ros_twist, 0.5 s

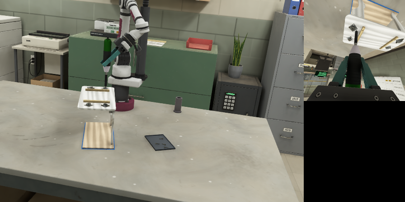R 317 -1 322, 36 -62 -70, 87 50 0, 36. Camera 1778 473 669, -94 -15 -32, -19 98 9

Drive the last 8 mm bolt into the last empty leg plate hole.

twist: {linear: {x: 0.002, y: 0.002, z: -0.011}, angular: {x: 0.00, y: 0.00, z: 0.00}}
gripper: {position: 0.001}
